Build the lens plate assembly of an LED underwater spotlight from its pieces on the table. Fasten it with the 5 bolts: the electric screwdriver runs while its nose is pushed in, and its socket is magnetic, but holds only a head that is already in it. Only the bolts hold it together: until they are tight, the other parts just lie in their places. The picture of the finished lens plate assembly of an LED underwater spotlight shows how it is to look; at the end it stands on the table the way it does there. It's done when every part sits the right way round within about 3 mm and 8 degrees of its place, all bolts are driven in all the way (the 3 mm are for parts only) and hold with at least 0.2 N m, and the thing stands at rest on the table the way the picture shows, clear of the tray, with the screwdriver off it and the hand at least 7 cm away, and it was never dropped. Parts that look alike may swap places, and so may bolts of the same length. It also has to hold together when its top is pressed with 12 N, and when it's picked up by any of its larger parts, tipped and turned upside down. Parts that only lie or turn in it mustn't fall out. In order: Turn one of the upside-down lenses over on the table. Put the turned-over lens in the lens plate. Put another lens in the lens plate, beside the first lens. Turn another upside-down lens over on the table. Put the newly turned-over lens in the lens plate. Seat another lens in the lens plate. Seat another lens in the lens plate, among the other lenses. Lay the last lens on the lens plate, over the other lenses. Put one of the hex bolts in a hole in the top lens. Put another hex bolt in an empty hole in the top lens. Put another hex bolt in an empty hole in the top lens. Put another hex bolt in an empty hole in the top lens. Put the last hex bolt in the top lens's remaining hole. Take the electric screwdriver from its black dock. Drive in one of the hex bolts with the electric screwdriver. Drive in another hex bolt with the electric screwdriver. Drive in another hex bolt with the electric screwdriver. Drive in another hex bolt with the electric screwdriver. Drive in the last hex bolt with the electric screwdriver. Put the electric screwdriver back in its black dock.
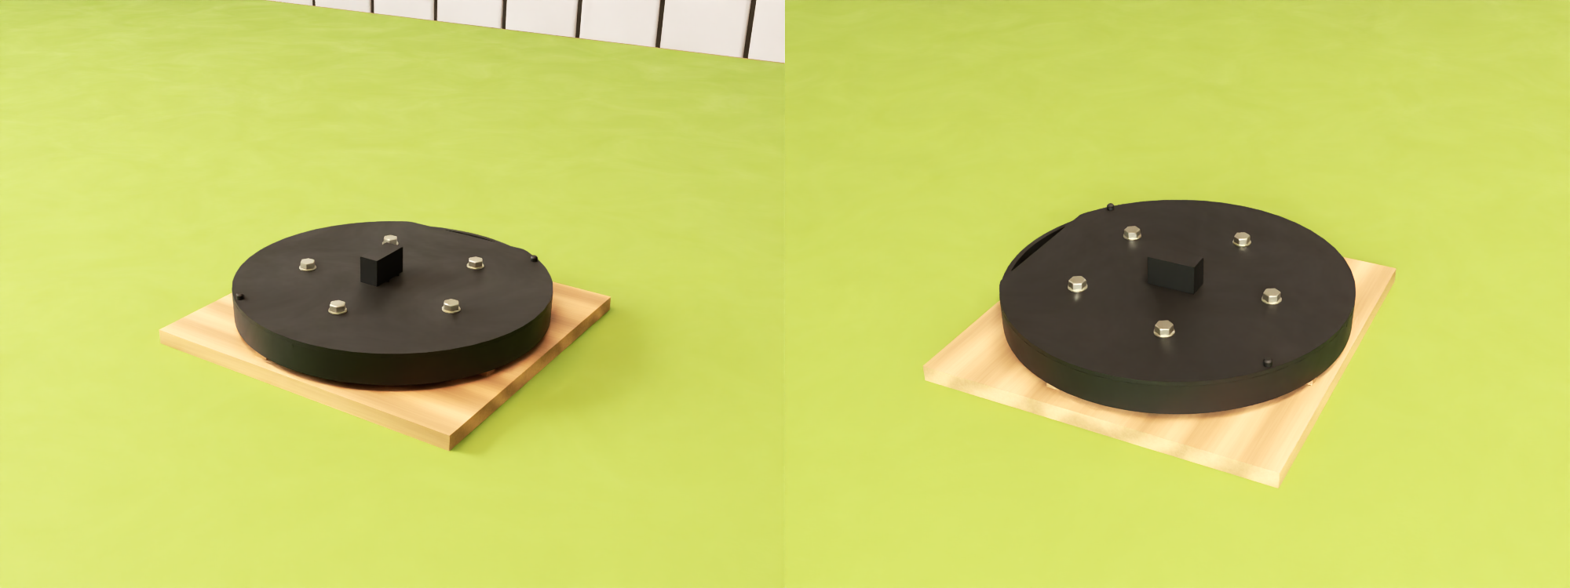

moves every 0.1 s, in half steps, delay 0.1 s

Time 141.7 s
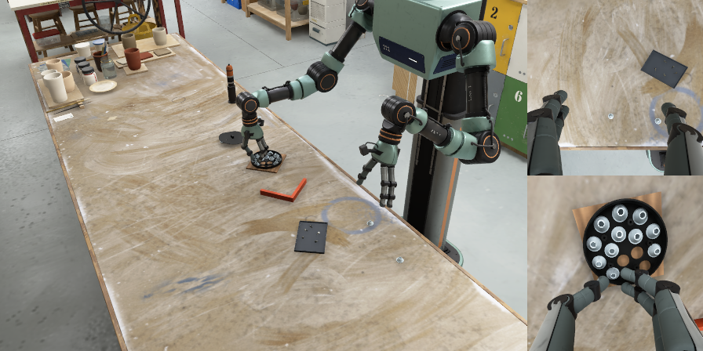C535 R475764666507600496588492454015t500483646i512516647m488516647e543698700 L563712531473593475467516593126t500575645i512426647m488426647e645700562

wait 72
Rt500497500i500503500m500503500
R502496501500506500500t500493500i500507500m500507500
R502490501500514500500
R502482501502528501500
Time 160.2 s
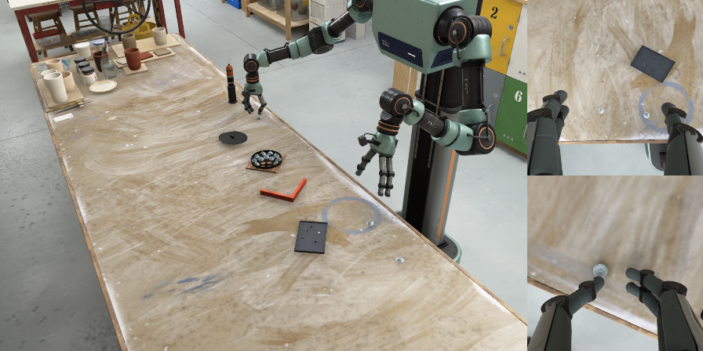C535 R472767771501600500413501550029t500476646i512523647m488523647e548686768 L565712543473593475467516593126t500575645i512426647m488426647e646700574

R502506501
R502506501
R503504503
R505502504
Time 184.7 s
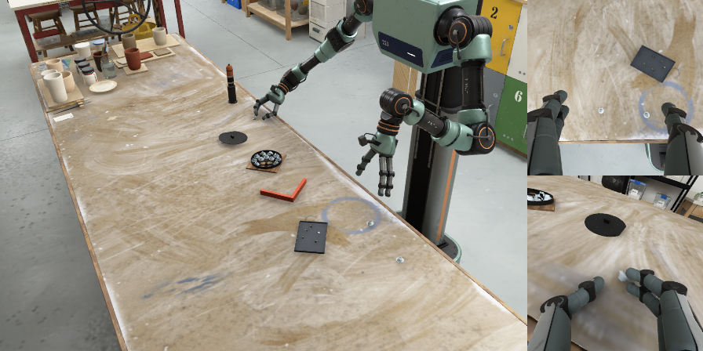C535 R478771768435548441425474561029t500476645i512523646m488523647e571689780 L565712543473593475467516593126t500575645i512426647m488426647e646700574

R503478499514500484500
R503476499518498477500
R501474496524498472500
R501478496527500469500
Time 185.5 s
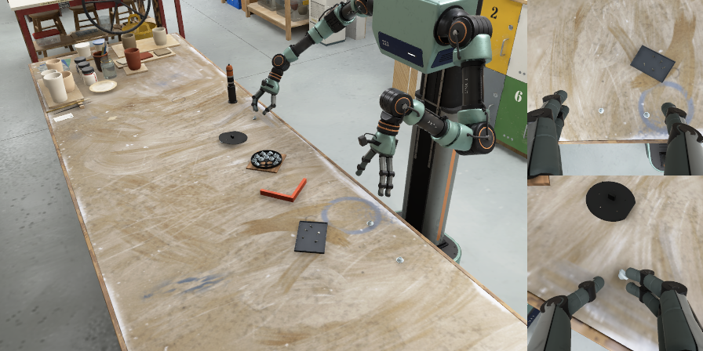C535 R479764767458581459417483553029t500476645i512523646m488523647e568671793 L565712543473593475467516593126t500575645i512426647m488426647e646700574

R495488503530478474500
R496492501525462481500
R494496498519448487500
R494498498513436492500
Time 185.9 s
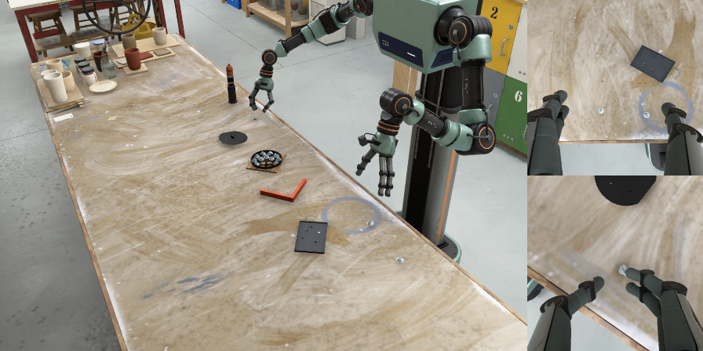C535 R478762768479594473407489536029t500476645i512523646m488523647e562673789 L565712543473593475467516593126t500575645i512426647m488426647e646700574

R494500498510430495500
R494500498509430497500
R495500496511428499500
R495498496511428499500
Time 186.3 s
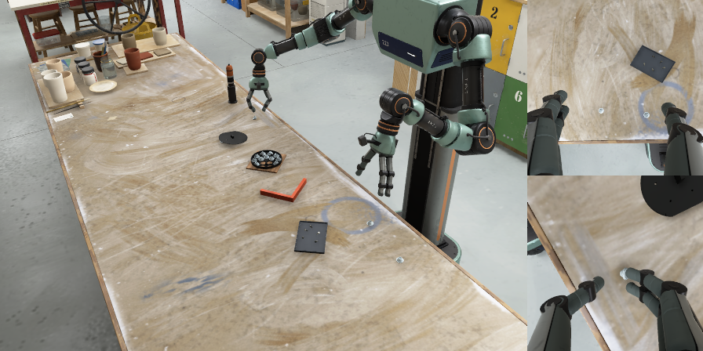C535 R477763768496597475401492488029t500476645i512523646m488523647e555680780 L565712543473593474467516593126t500575645i512426647m488426647e646700574

R495500496512428502500
R495500496511430504500
R497500497511428504500
R497498497509428505500
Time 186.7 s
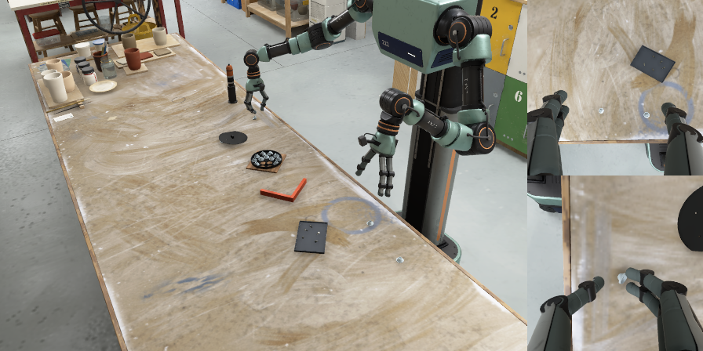C535 R475763767506598483420494441029t500476645i512523646m488523647e548683772 L565712543473593475467516593126t500575645i512426647m488426647e646700574

R496500499509430505500
R496500499508428507500
R494500498508430509500
R497500497505430510500
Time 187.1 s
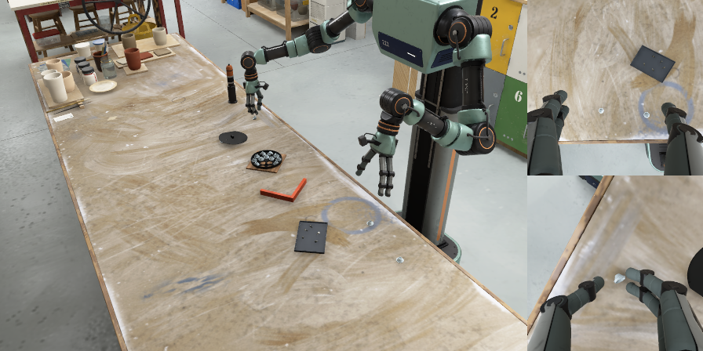C535 R474763767508599493460497409029t500476645i512523646m488523647e546685767 L565712543473593475467516593126t500575645i512426647m488426647e646700574

R499500497505428510500
R498500499503434509500
R498500499501440509500
R498500499502456507500
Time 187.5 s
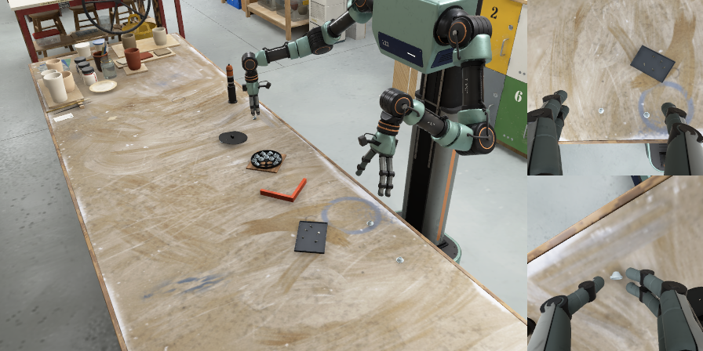C535 R473764767504600499509499400029t500476645i512523646m488523647e548686768 L565712543473593475467516593126t500575645i512426647m488426647e646700574

R498498499501472504500
R501498498501484503500
hold
hold
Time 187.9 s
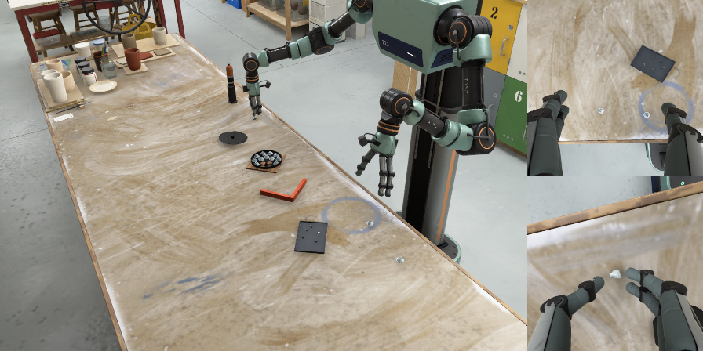C535 R472764767500600500532500405029t500476645i512523646m488523647e549686769 L565712543473593475467516593126t500575645i512426647m488426647e646700574

hold
hold
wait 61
R504504499
R506512500
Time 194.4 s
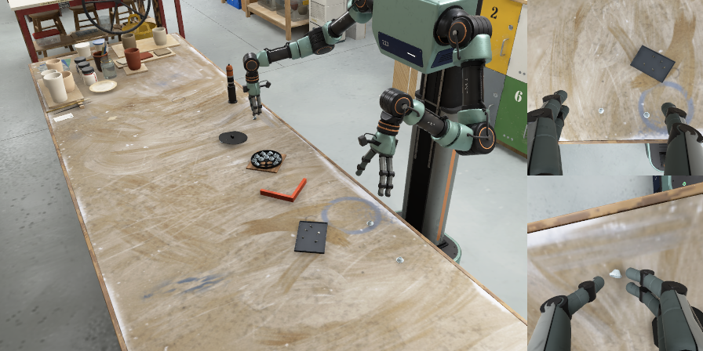C535 R472764767500600501532501405029t500476645i512523646m488523647e549686769 L565712543473593475467516593126t500575645i512426647m488426647e646700574

R506520500
R504522499
R504520499
R503516499
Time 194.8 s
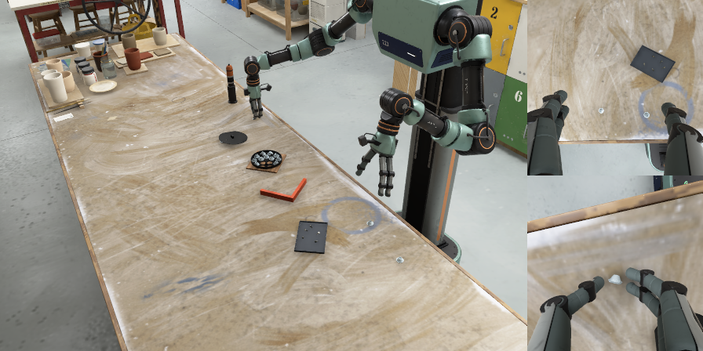C535 R473769767500600501532500405029t500476645i512523646m488523647e549688767 L565712543473593475467516593126t500575645i512426647m488426647e646700574

R500508500
R500504500
hold
hold
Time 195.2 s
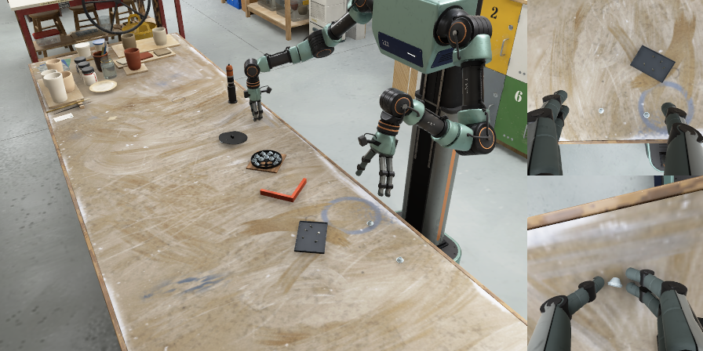C535 R472771767500600501532501405029t500476645i512523646m488523647e549688765 L565712543473593475467516593126t500575645i512426647m488426647e646700574

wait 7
Rt500504500i500495500m500495500
hold
Rt500504500i500495500m500495500
Rt500504500i500495500m500495500
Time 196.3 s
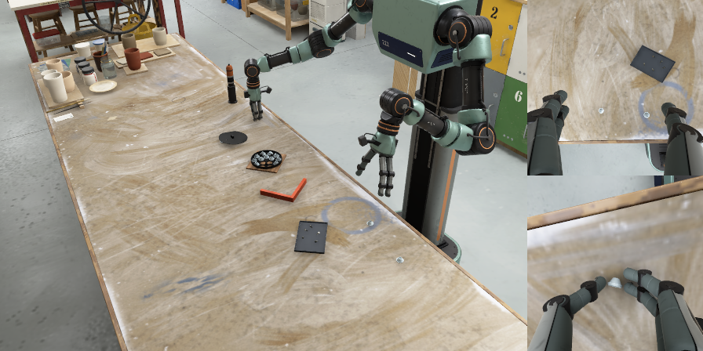C535 R472771766500600501532501405022t500479645i512519647m488519647e549689765 L565712543473593475467516593126t500575645i512426647m488426647e646700574

Rt500504500i500495500m500495500
Rt500504500i500495500m500495500
Rt500499500i500495500m500500499
Ri500495500m500500499
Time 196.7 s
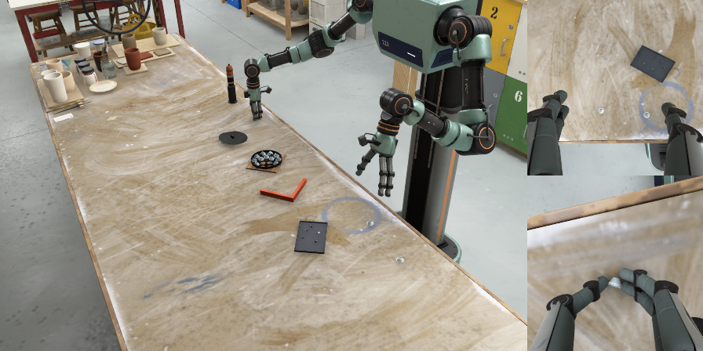C535 R472771766500600501532501405015t500482646i512514647m488516647e549689765 L565712543473593475467516593126t500575645i512426647m488426647e646700574

Ri500495500
Ri500495500
Ri500495500
Rt500501500i500499500m500499500
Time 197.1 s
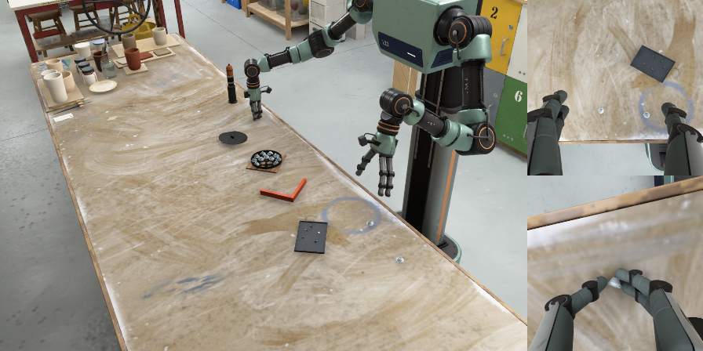C535 R472771767500600501532501405014t500480645i512508647m488517646e549689765 L565712543473593475467516593126t500575645i512426647m488426647e646700574

Rt500503499i500500499m500498499
Ri500500499
hold
R502498501500502500500m500498500
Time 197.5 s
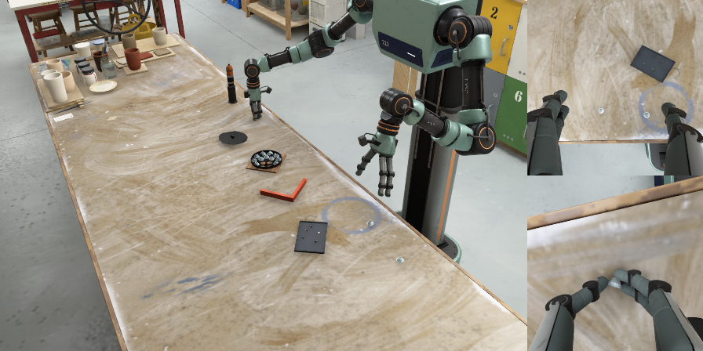C535 R472771767500600501532501405012t500482645i512507646m488516646e549689765 L565712543473593475467516593126t500575645i512426647m488426647e646700574

R502496501499512497500
R503492499499522496500
R501490498498534493500t500501500
R501490498499544491500
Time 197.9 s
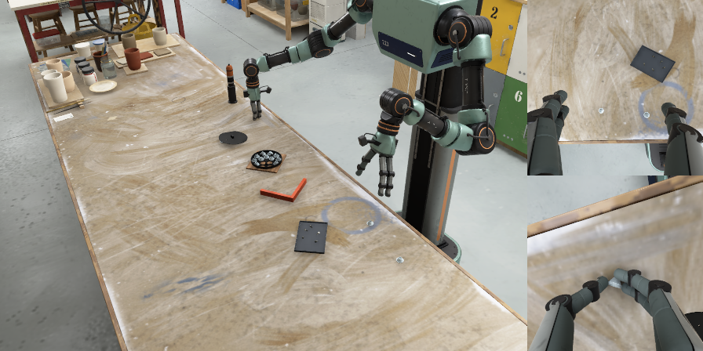C535 R473770766502600500522500402012t500482645i512507646m488516647e548688765 L565712543473593475467516593126t500575645i512426647m488426647e646700574

R501492498497546489500
R501496498497540491500
R500496500496538492500
R502496501498538493500
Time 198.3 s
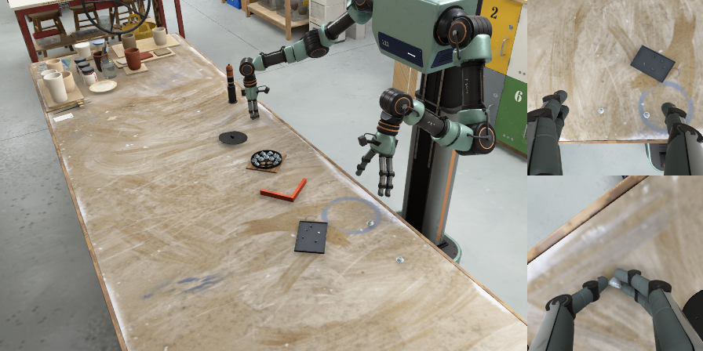C535 R472770766509600496492497400012t500482645i512507646m488516647e543687761 L565712543473593475467516593126t500575645i512426647m488426647e646700574

R502496501496538492500
R500496500496538492500
R500496500496538494500
R502498501496538494500
